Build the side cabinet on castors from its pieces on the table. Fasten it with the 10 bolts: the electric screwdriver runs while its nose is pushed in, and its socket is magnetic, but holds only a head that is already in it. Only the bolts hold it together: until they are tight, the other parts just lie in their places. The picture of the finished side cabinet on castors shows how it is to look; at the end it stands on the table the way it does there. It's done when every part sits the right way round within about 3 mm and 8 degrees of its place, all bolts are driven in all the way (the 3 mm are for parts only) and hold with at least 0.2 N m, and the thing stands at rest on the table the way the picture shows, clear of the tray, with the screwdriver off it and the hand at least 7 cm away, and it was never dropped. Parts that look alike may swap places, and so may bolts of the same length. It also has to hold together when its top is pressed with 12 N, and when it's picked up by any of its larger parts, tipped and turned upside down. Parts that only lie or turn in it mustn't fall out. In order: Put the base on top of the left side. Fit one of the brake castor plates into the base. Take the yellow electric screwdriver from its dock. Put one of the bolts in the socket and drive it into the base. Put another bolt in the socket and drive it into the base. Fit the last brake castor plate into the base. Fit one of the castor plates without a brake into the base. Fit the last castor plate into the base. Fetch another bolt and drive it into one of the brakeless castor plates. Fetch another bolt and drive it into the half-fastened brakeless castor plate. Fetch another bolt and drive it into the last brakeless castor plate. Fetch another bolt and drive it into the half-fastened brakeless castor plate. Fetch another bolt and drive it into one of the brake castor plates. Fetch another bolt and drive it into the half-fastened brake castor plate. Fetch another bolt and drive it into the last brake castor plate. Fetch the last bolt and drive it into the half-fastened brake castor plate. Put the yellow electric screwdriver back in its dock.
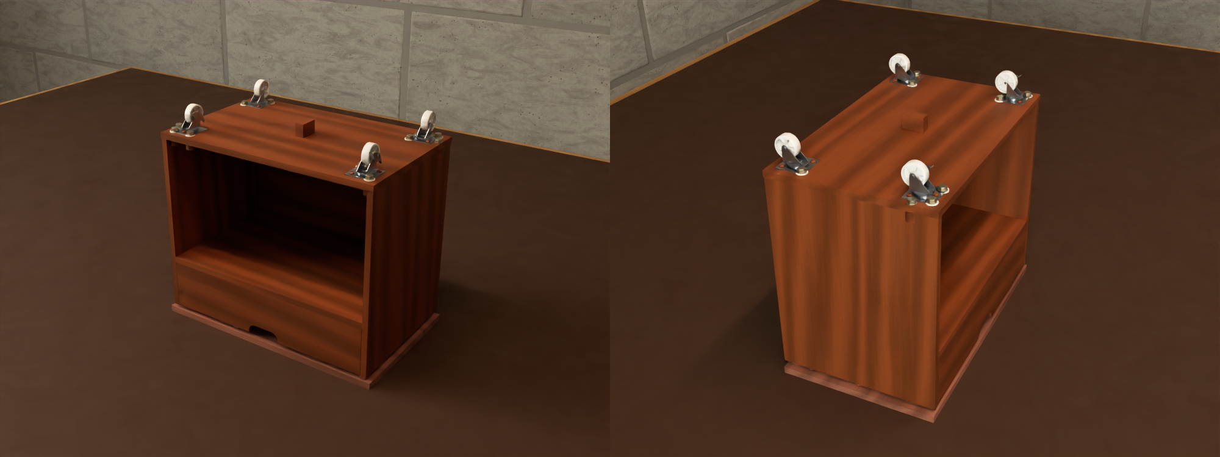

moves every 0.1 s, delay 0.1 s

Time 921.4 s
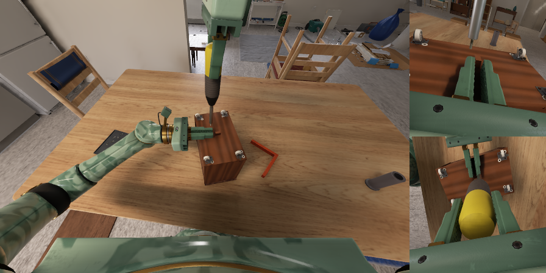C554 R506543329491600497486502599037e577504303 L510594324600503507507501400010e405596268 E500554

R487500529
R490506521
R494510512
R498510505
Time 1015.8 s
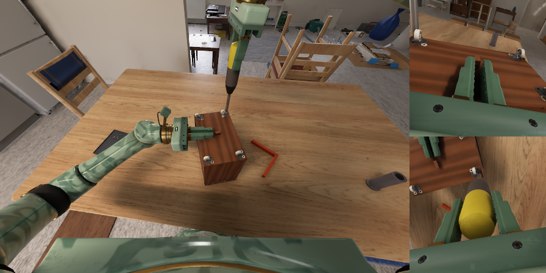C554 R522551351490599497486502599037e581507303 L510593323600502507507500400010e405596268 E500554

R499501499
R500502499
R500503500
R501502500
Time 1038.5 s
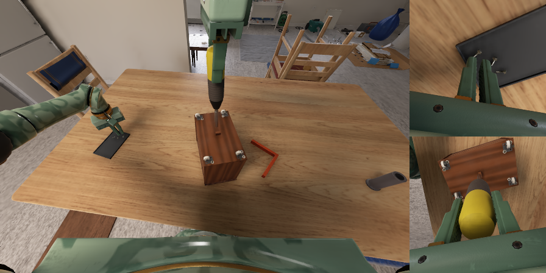C554 R508542323498600498486502599037e577498299 L400637353500600500415500448006e391559285 E500554

L502500501500519500504
L504500501500518499497e502491505
L504501501500516499500e504476511
L502500500500511500500e507466515
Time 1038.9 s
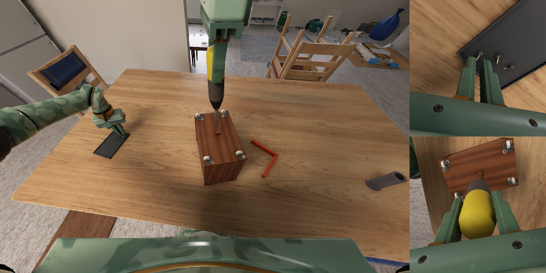C554 R508542323498600498486502599037e577498299 L401637353501600499405501469004e391558286 E500554

L499498499500505501500e510464515
L497498498
L497498499500500500500
L499500498
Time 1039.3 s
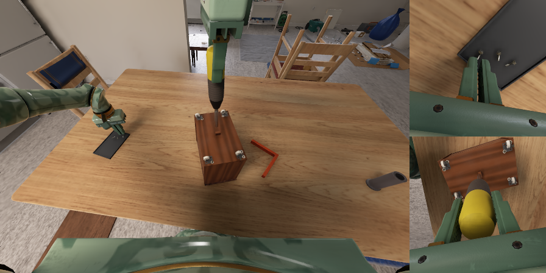C554 R508542323498600498486502599037e577498299 L400637353500600500403500476004e394546291 E500554

hold
hold
hold
hold
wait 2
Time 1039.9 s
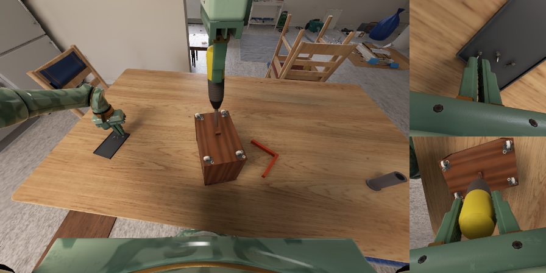C554 R508542323498600498486502599037e577498299 L400637353501600499403500476004e394546291 E500554

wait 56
L500500500500499500500
L499502501500496500500
L499504502500493501500
L499505501
L499505500501498500500
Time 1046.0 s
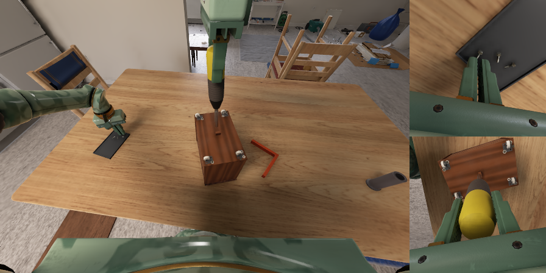C554 R508542323498600498486502599037e577498299 L400638354500600499405500470004e395547292 E500554

L499505500
L499504500
L500504500
L501503500
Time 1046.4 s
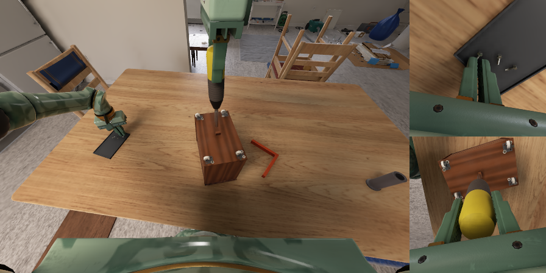C554 R508542323498600498486502599037e577498299 L400640354500600500405500469004e396548292 E500554

L500499499
hold
hold
hold
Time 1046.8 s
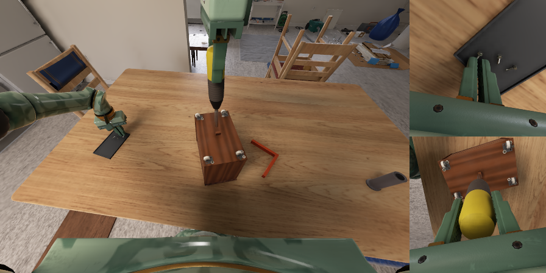C554 R508542323498600498486502599037e577498299 L400640354500600500405500469004e396548292 E500554

hold
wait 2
L501499500
L501498499
L501498497
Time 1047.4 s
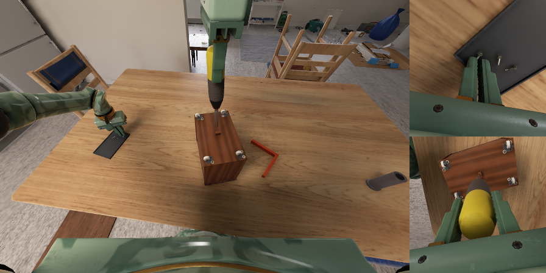C554 R508542323498600498486502599037e577498299 L400640354500600500405500469004e396548292 E500554

L501499495
L502500494
L502499493500500500504
hold
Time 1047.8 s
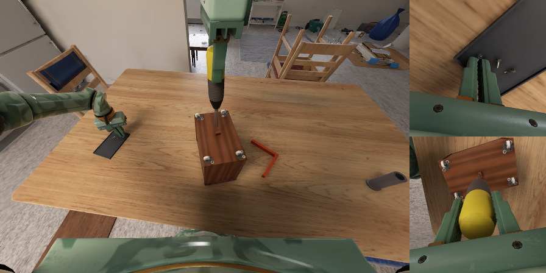C554 R508542323498600498486502599037e577498299 L400640352500600500405500469004e394548291 E500554

L500498499
L500500501
L501503500
L501504499
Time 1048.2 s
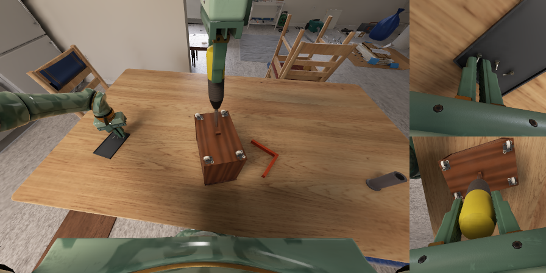C554 R508542323498600498486502599037e577498299 L400640352500600500405500469006e394548291 E500554

hold
hold
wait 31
L500499500500500500497
hold
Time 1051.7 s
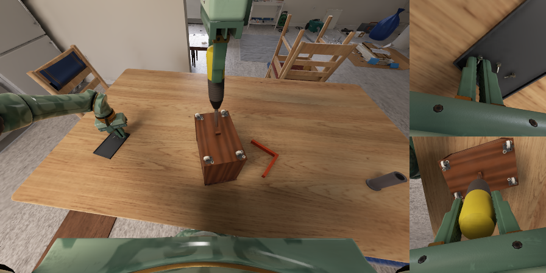C554 R508542323498600498486502599037e577498299 L401641352500600500405500469006e394548291 E500554

hold
hold
hold
hold
L500499499
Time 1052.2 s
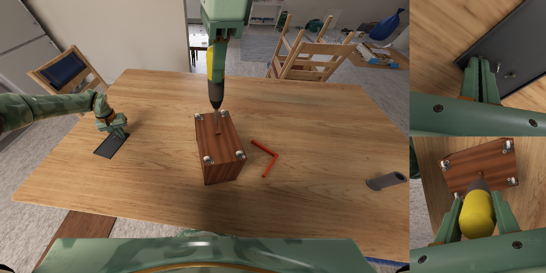C554 R508542323498600498486502599037e577498299 L401641352500600500405500469002e394548291 E500554

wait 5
L500498499
L500494499
L502488499500499499500
L509479496499496496500
L520472493498493491500
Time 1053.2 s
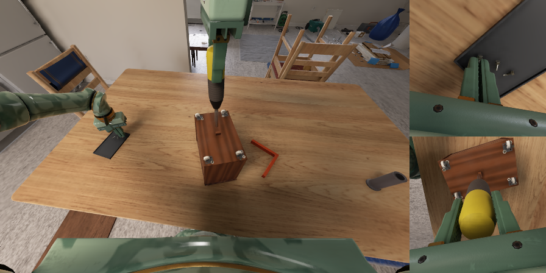C554 R508542323498600498486502599037e577498299 L401639352501600500405501469002e393546290 E500554

L536473489497488485500
L548476485496483480500
L554478484496481478500
L555477484495482477500
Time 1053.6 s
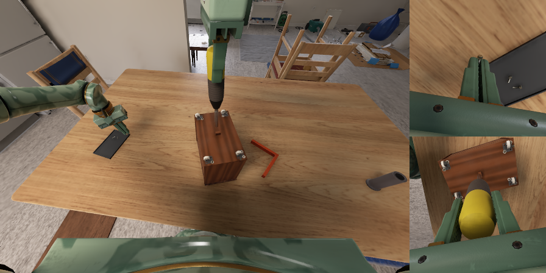C554 R508542323498600498486502599037e577498299 L414629348520598498413517453002e388542286 E500554

L556476483493482477500
L556475481492483477500
L555476481491484477500e491505489
L554476481490484476500
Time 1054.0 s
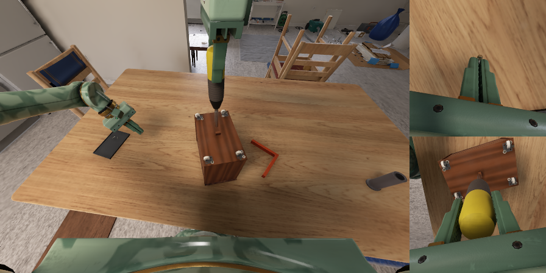C554 R508542323498600498486502599037e577498299 L437619342549587500436536432002e383543281 E500554

L553477482488485476500
L552477482487486476500
L552476483486487476500
L552475485486488476500
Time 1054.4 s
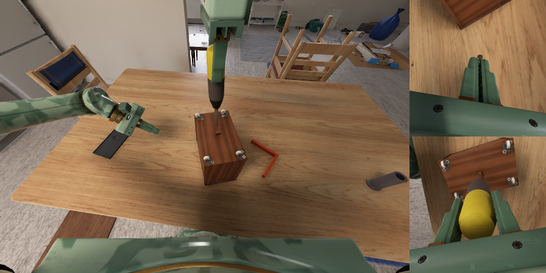C554 R508542323498600498486502599037e577498299 L459609335575567501466540415002e381547277 E500554

L552473487485490476500e506516502
L552472487484491476500
L550472485483492476500
L549475482483493476500
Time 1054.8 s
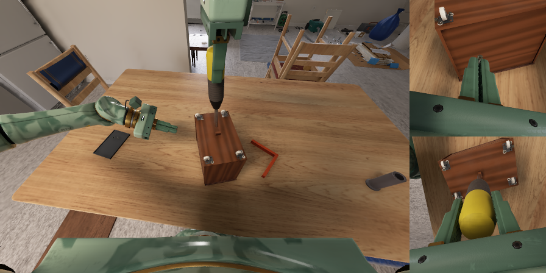C554 R508542323498600498486502599037e577499299 L480599330592539503491528404002e383554278 E500554

L548477484483494477500
L546481487485495479500
L539493493490497485500
L531504497495498492500
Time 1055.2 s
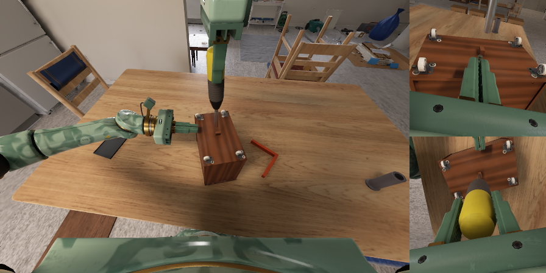C554 R508543323498600498486502599037e577499299 L500589325599510505504505400002e389567279 E500554

L521508499e514514507
L513508499499499499500
L506507499
L503506498
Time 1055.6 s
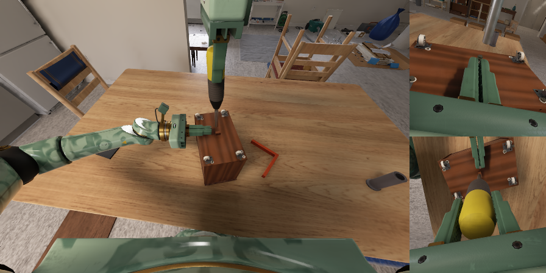C554 R508542323498600498486502599037e577498299 L509591324600503506506500400002e395574282 E500554

hold
hold
L500500500
hold
hold
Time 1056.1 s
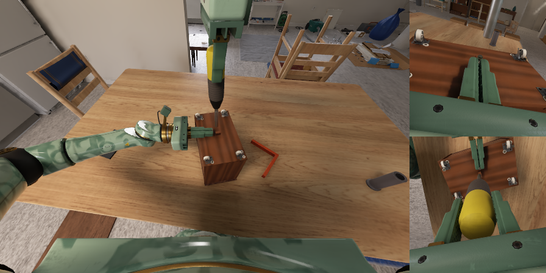C554 R508542323498600498486502599037e577498299 L510593324600503507507500400002e396575281 E500554

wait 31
R499499499
R496503500
R492508501
R491509501
R493507500
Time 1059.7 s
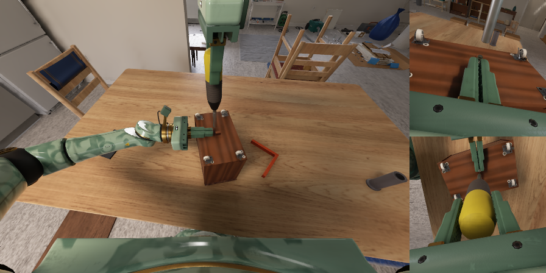C554 R506544323498600498486502599037e575499300 L510593324600503507507500400002e396575282 E500554

R497503499
R499501499 L500499499
R500501499
R501502499
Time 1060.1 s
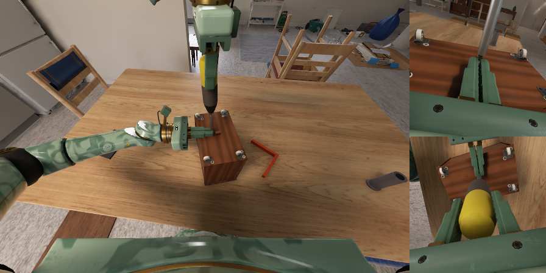C554 R504547323498600498486502599037e574501301 L510593324600503506506500400002e396575282 E500554

R501502499
R501501499
R501502499
R501504499
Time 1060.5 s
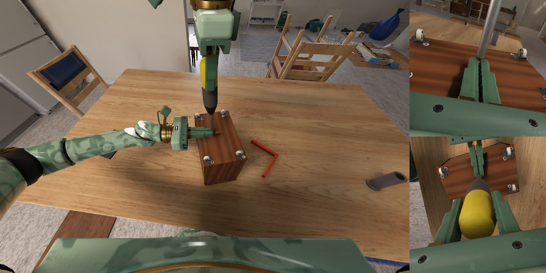C554 R505547323498600498486501599037e574501301 L510593324600503507507500400002e396575282 E500554

R501505500
R500505500
hold
hold
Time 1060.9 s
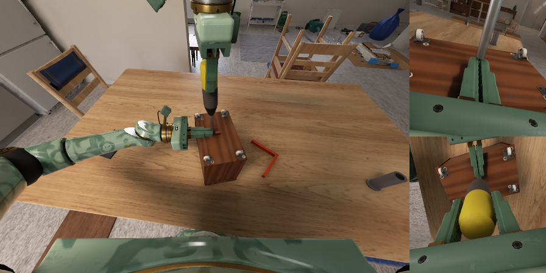C554 R505549323498600498486502599037e574502302 L510593324600503507507500400002e396575282 E500554

R501502499
hold
R500500499
R500498500 L500498500500500499506
